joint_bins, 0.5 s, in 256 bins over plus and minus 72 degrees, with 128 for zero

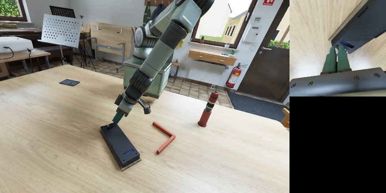R joints -49 59 -35 121 25 13 78, 391 7 64, 10 -41 -91, 97 25 0, 8. Camera 804 249 458, -84 -25 -49, -35 93 12

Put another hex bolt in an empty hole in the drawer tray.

128 129 129 128 128 127 128 1
